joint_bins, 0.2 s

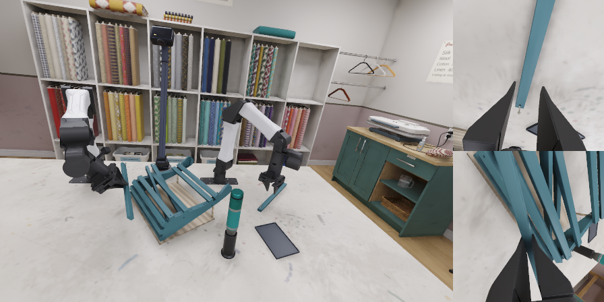R joints 20 12 97 65 52 9, 310 -90 132, -13 61 -78, -18 76 62, 10. L joints -47 4 113 64 81 -92, 239 517 61, 11 -12 -99, 71 71 -1, 34. Camera 990 135 556, -91 18 -37, 15 98 11

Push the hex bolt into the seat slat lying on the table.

128 128 128 128 128 128 0 128 128 128 128 128 128 54
